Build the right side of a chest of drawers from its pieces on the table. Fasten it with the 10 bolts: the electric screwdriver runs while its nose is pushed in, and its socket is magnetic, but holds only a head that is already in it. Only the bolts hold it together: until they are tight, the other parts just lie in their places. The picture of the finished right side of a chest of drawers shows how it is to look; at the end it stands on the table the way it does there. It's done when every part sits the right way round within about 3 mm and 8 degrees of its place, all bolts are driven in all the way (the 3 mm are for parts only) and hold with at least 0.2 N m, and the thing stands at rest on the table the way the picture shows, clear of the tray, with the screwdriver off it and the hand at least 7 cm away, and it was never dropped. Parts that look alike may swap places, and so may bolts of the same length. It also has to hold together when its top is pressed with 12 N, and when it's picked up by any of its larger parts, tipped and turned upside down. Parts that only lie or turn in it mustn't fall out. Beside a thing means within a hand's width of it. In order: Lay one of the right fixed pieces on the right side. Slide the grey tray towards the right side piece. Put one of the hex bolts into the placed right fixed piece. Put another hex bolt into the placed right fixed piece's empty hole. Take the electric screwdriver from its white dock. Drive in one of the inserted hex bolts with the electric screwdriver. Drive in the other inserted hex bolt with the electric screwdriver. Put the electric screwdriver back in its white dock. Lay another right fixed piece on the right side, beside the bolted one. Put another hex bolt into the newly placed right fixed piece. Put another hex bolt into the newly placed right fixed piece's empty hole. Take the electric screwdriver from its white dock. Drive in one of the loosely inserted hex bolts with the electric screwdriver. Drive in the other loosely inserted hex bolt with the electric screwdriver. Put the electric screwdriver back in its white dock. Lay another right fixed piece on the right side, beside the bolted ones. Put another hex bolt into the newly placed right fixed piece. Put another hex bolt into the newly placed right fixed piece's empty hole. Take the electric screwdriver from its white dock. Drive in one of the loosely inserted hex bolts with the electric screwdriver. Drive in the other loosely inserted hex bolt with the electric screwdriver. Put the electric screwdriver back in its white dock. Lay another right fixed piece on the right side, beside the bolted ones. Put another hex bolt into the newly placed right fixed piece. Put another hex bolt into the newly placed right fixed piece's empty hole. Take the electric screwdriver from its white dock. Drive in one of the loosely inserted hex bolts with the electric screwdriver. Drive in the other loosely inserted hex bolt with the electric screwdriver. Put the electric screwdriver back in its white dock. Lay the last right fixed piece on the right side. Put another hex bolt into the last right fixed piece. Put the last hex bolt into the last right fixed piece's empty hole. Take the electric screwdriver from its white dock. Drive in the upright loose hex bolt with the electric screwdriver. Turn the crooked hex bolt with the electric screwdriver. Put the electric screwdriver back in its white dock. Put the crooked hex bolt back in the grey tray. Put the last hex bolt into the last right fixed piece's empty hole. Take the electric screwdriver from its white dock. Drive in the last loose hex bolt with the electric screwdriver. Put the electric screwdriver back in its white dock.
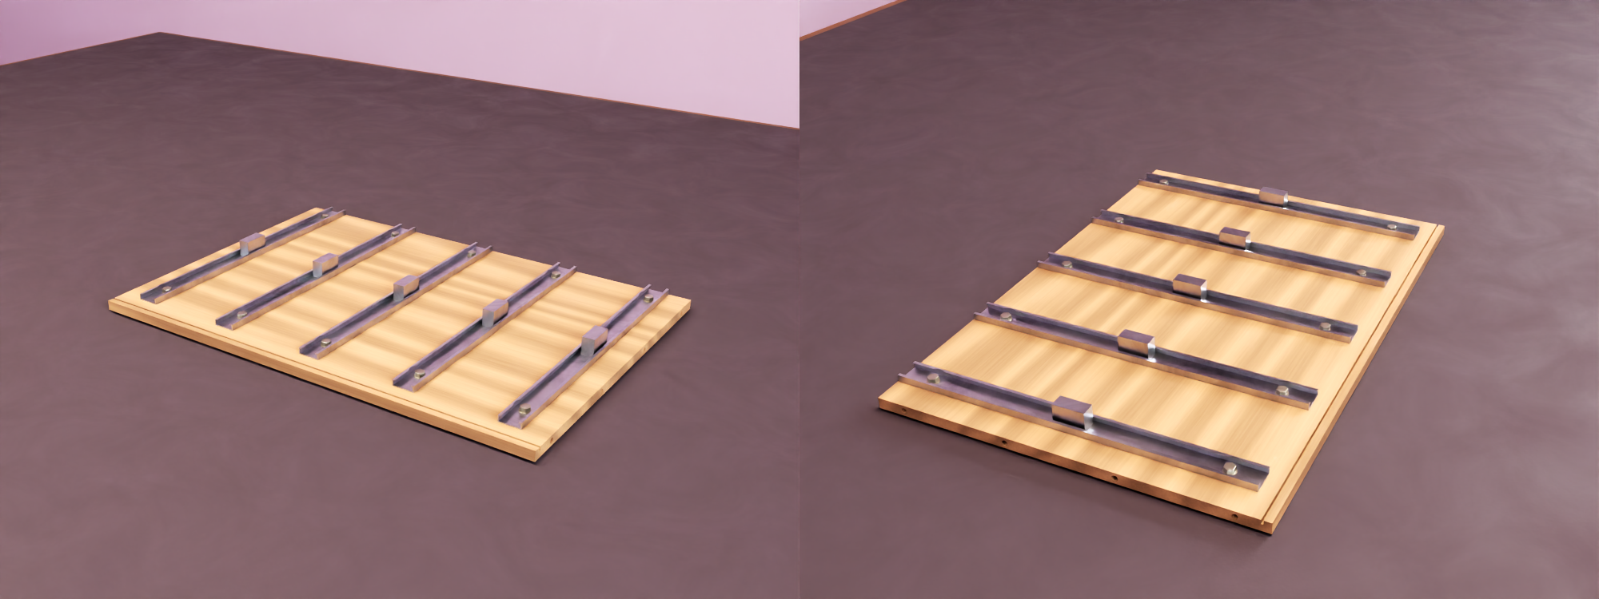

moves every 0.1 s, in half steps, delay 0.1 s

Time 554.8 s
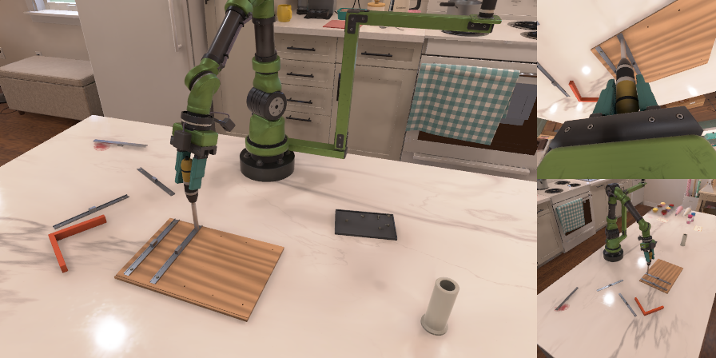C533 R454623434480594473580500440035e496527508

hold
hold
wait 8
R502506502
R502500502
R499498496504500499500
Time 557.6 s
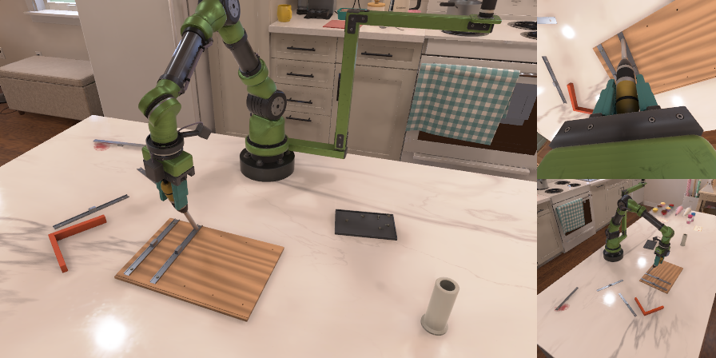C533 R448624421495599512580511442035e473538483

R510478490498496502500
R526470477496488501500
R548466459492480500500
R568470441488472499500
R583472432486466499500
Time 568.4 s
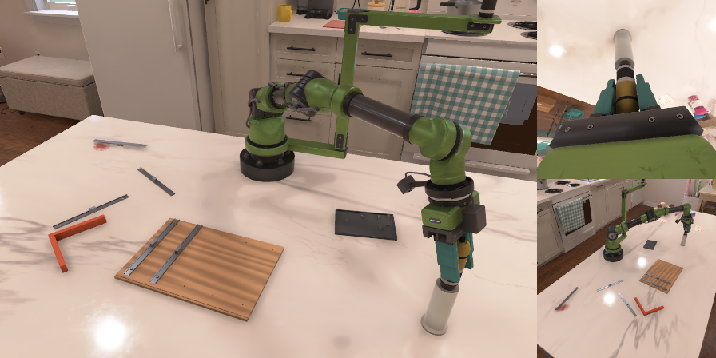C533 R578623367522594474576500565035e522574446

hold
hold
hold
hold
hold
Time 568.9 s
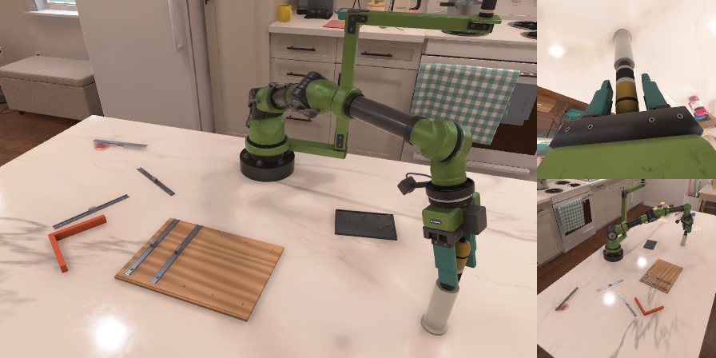C533 R578623367522594474576500565052e522574446

R498494500498500500500
R498484500497500497500
R500460502489500494500
R500436502484500490500
R496418501480502489500
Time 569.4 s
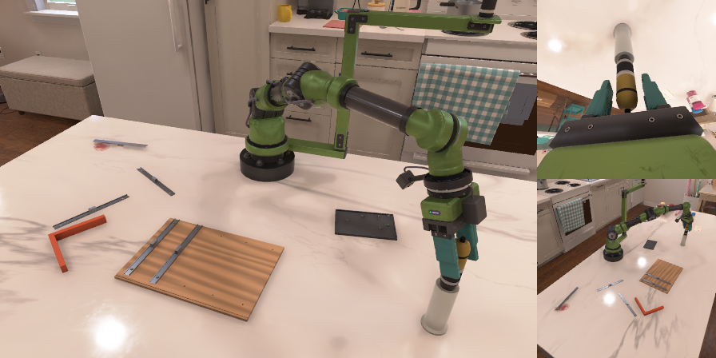C533 R578617367525592469576501565052e519570447

R486412497480504489479
R464428496488510491500
R436454494497518493500
R415488496507524497500e450474514
R402516497513528499500
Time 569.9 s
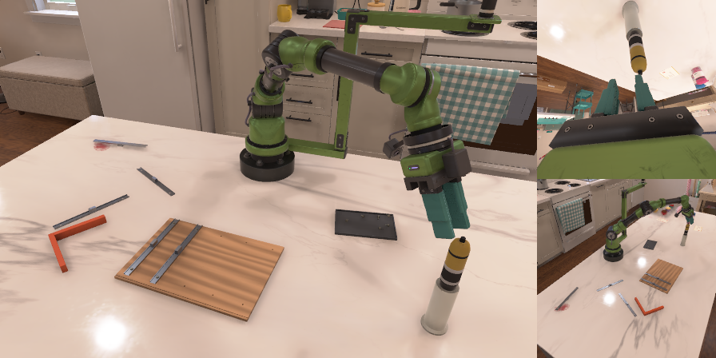C533 R568600366528586456582502557031e508556454

R394530499515532499500
R389532502515534499500
R390530507515534499500
R390526508515534499500
R391526513517534498500
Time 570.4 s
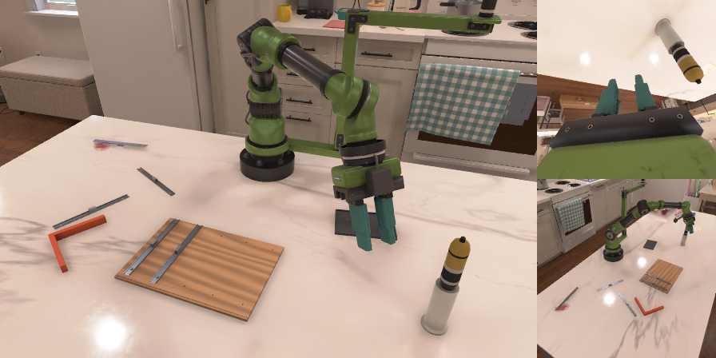C533 R539607367516591461596495529031e496550458

R392524517515536497500
R389526519515536499500e459490518
R389524521513536499500
R391526521513538497500
R395526522513538497500
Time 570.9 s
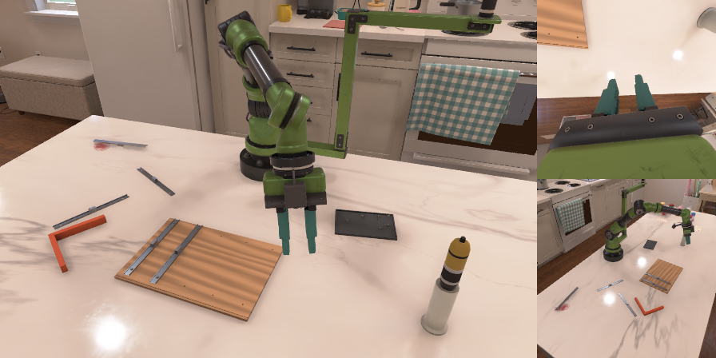C533 R509614371507595469599491494031e485547463

R394524526513538497500
R393520530513538497500
R394518534511540496500
R397522541511540496500
R398524543511540496500e467498519
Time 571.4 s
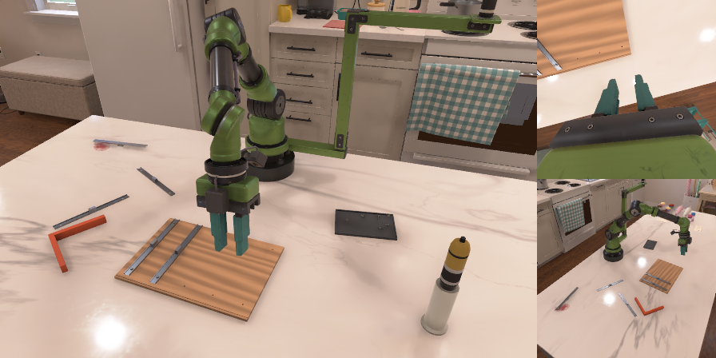C533 R480620379501598479590490458031e477546467

R402526544509540498500
R404526546509542498500
R403524548509542496500
R405522551509542496500
R408520556507544495500
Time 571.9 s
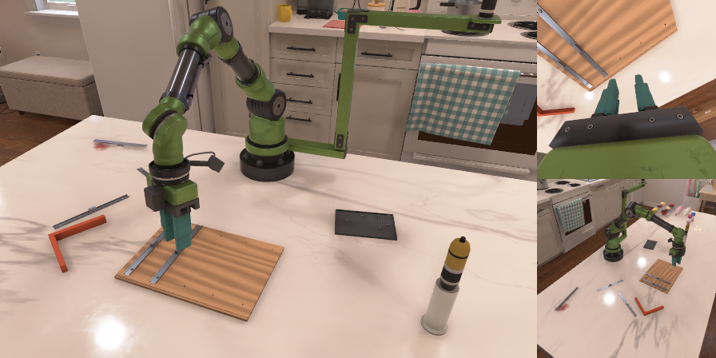C533 R453627392498599487567492426031e470546472

R409520560507544495500
R407520561507544497500e469504520
R410522564507544497500
R412524567505546497500
R414524567505546497500
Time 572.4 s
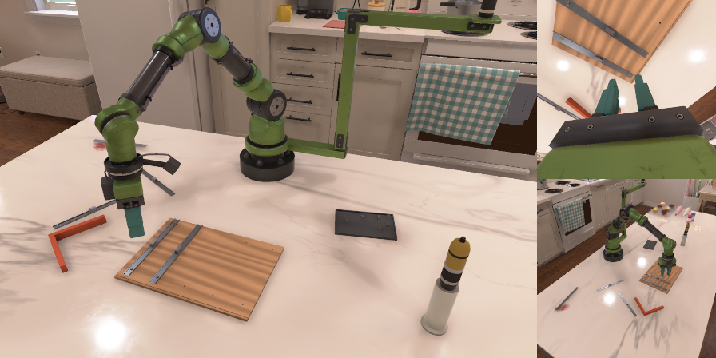C533 R431632407498600494534495406031e462547477

R416524567505546497500
R419524570505548497500
R422526575504550499500
R425528580502550498500
R427528582502548498500
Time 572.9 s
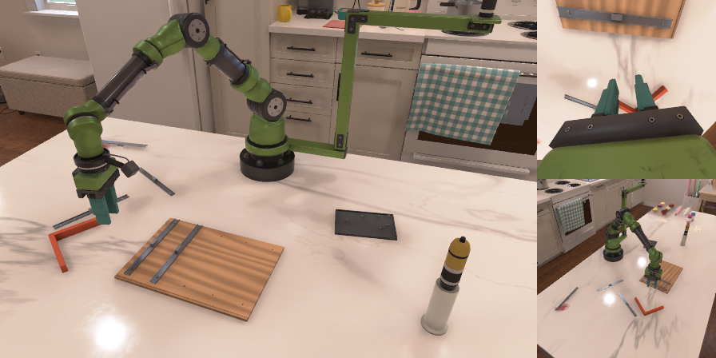C533 R406639428499600499485499401031e455549481

R429526583502550498500e468514526
R433524581500552498500
R435524582500550500500
R439526581502548500500
R453530565502540500500
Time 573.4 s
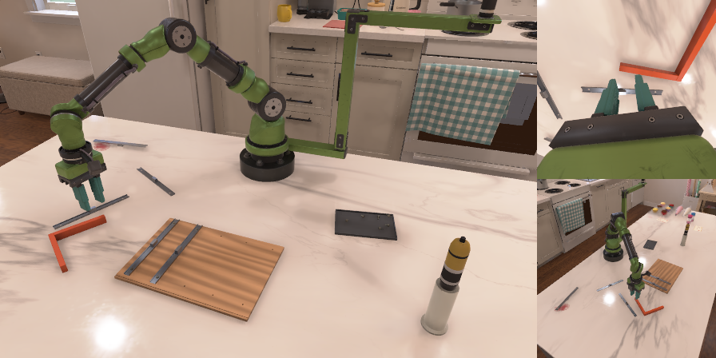C533 R388646451500600500441500419031e447553487

R467532546500528502500
R482526525500516502500
R494516509
R500508502
R500502500
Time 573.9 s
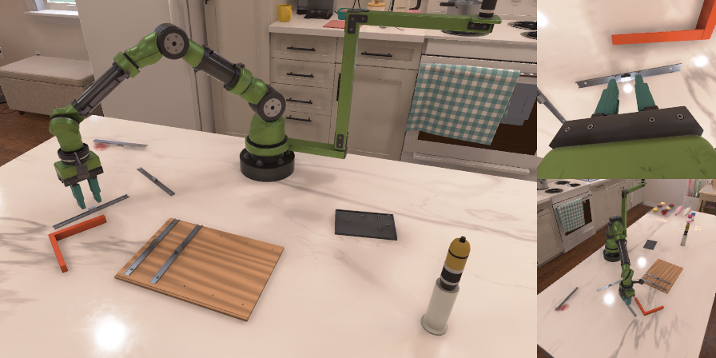C533 R382653459500600500427500431031e442557490

hold
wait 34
R500502500
R502508498
R503514497
R503518497
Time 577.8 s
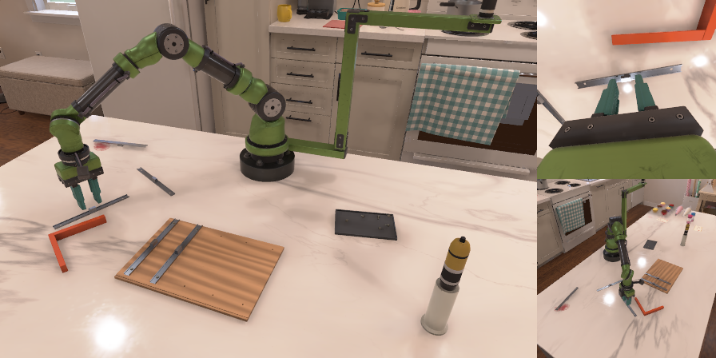C533 R382654459500600500427500431031e442557489

R502518498
R502514500
R500506500
hold
R500500500500500500469
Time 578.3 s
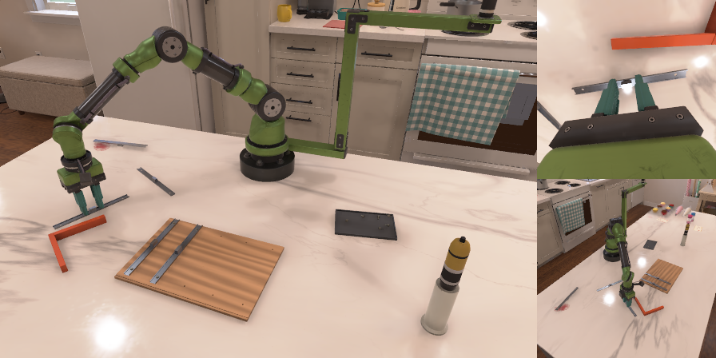C533 R382657459500600500427500431031e441558489

hold
hold
hold
hold
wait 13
R500494500
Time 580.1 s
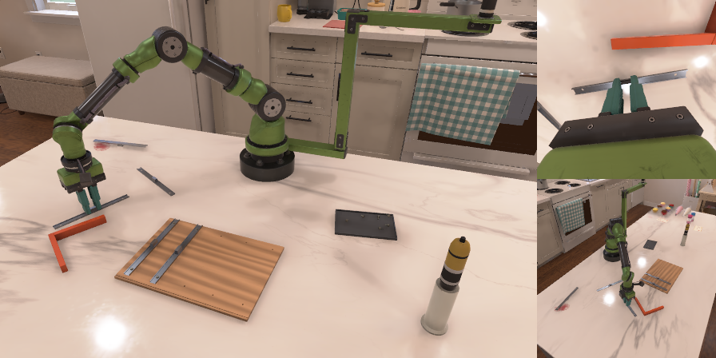C533 R382657459500600500427500431017e441558489

R500488498500498500500
R506474493500492500500
R516466485500480498500
R530466474500462498500
R541476462500444498500
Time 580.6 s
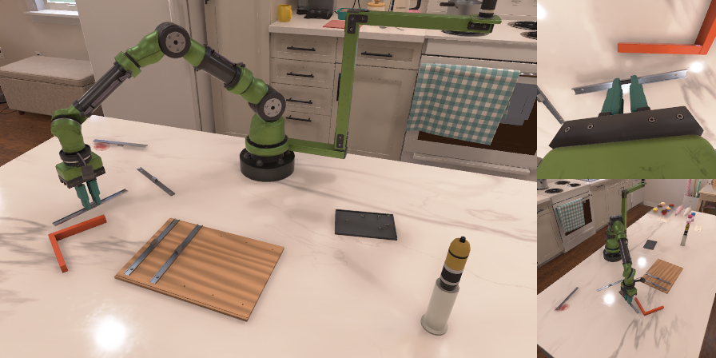C533 R385651457500600500435500424017e443556489

R548488457500434498500e512486503
R553496456499430496500
R553498456499428496500
R555498455498428498500
R555500455498428498500
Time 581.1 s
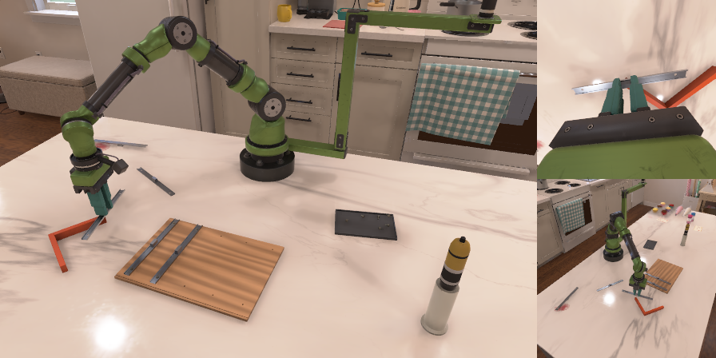C533 R398649445503600501494501400017e447552489

R555502457498428498500
R556502459498428498500
R558500460498428498500
R560498462498428498500
R557498463498428498500
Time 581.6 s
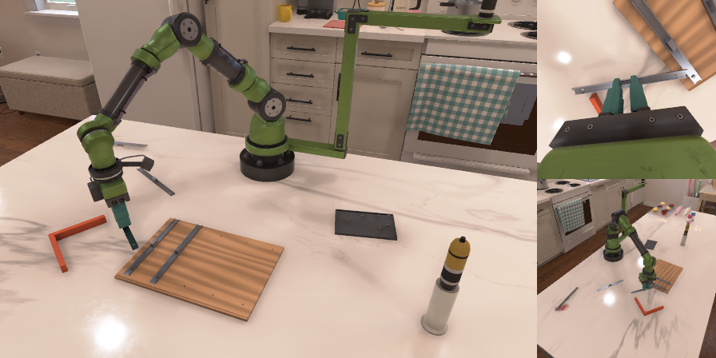C533 R414649433504600502558499419017e450550486

R559498466498428500500e505498497
R558498468498428500500
R558498470498430500500
R558498468498428498500
R559498472497428497500
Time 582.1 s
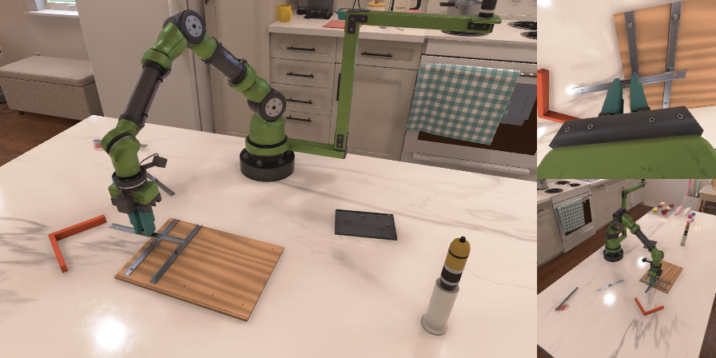C533 R430648424503600502596498473017e452549484

R559498474496428499500
R559500474498428502500
R559500474498428502500
R559500476498428500500
R559498476498428500500e500506490
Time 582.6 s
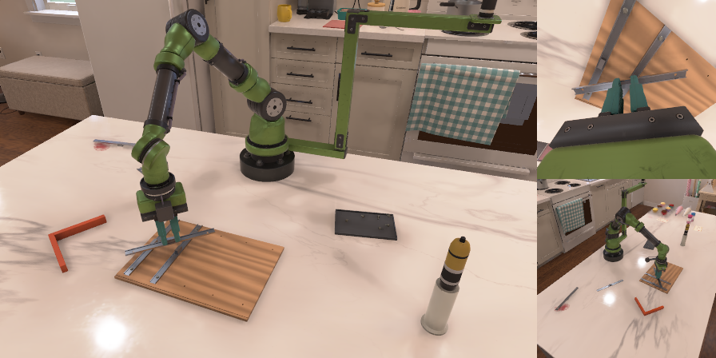C533 R446648417502600502591498541017e455549482

R558498478498428500500
R555498481498430502500
R549502482498436502500
R542508485498446502500
R528520492498464500500
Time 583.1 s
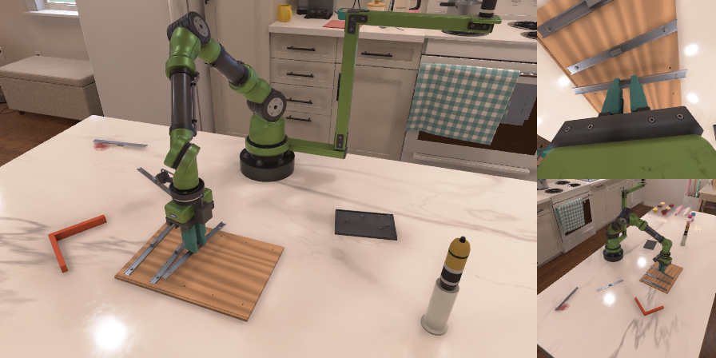C533 R460648412500600501549499587017e456550478

R515526497498480500500
R504520499
R500512498
hold
hold
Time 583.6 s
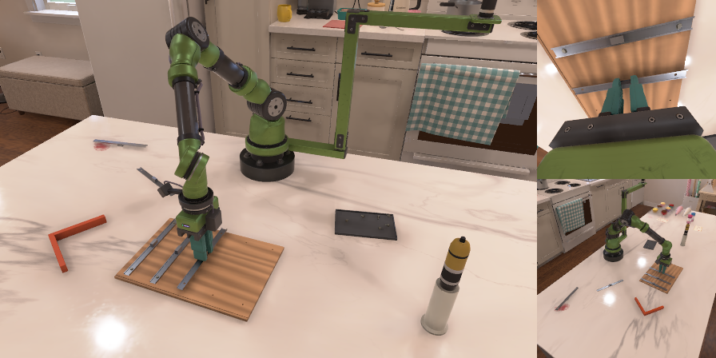C533 R463653411500600500537500593017e455552475

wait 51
R500502502
R500506502502498502500
R498506500
R498506500
R498504500
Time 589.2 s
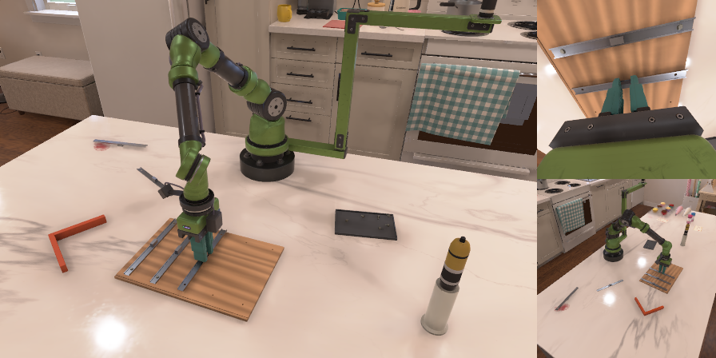C533 R463654411499600501536500593017e455553475

R500504500
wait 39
R500500500500500500515
R500500500500500500513
hold
hold
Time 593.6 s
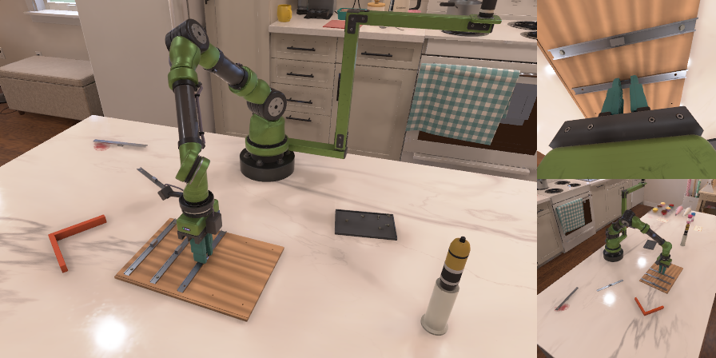C533 R463655411499600501536500593017e455553474

hold
hold
hold
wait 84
R500496500
R502490500
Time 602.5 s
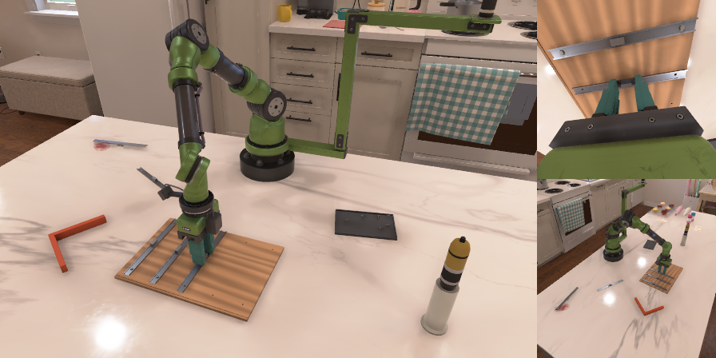C533 R463655411499600501536500593030e455553474

R506480501500498500500
R520478502500488498500
R542480503500472498500
R568486507502458498481
R592494510502446498500e517496489
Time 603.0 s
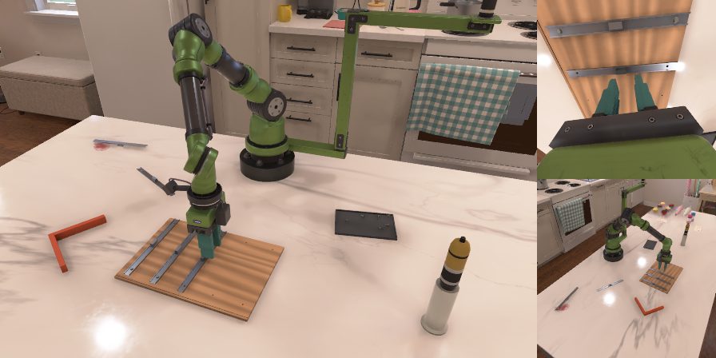C533 R469650412500600501522499597030e457551476

R605498515503436497500
R608500520505432497500
R607500524502432498500
R606498531503434497500
R603498535503432497500
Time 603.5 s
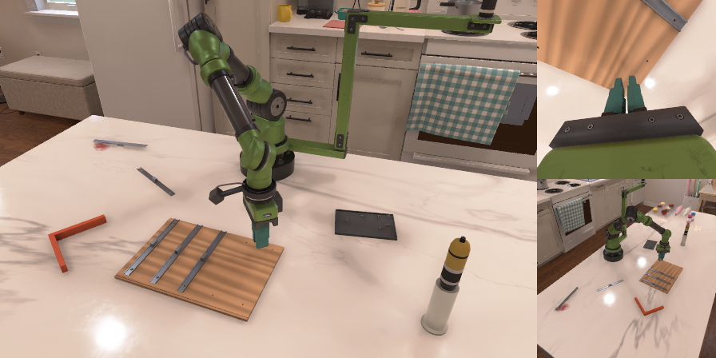C533 R498650417500600504463497593011e463550471

R602498539503432497500e524504477
R603498543503432497500
R601498543501430496500
R598498546501430496500
R595498552500430498500
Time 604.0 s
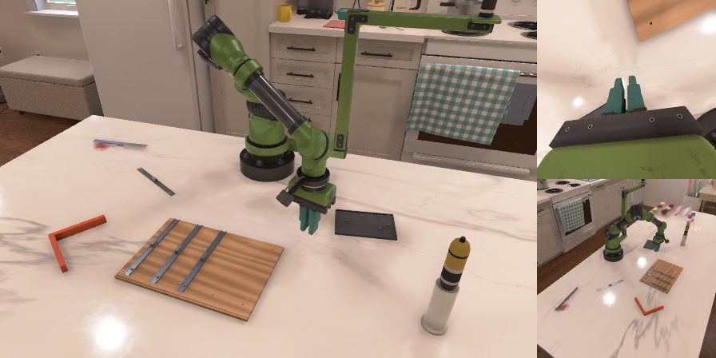C533 R525649428500600506414497551011e472550465

R594498556500430498500
R589500561501428496500e543512473
R582502563501430496500
R576502564500432498500
R563506559500440498500
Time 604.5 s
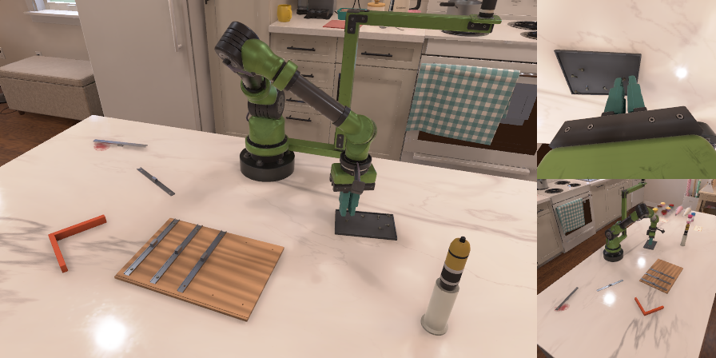C533 R549649444498600505401498486011e484552458

R546514543500456498500
R529516527500474498500
R514514511500488498500
R503510503
R500504500
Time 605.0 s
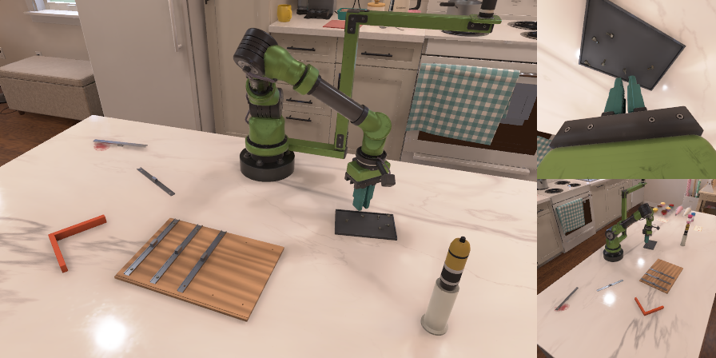C533 R558652452497600505409499458011e493554454

hold
hold
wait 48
R501502496
R504504491
R508508483
